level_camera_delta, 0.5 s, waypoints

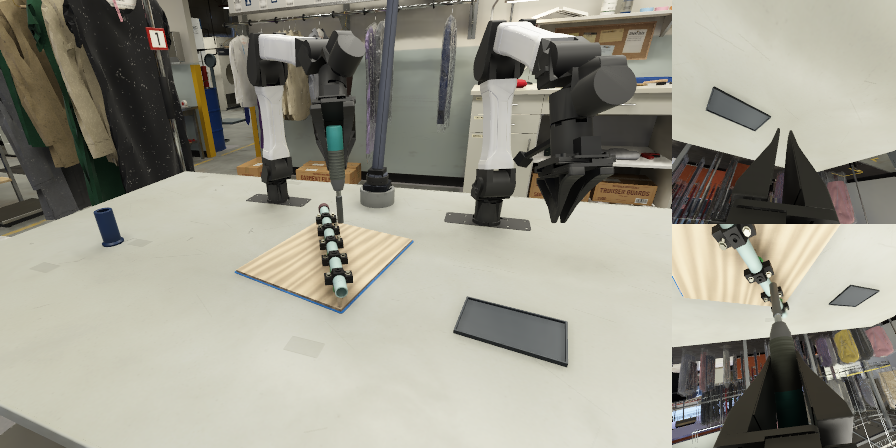R -7 179 691, 0 66 -76, 100 -3 -2, 31. L 366 253 564, -2 91 -42, 100 0 -5, 12. Camera 381, -2 41 91, 100 4 0

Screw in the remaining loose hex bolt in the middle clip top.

R498518502497488501490 L500500500500500500501
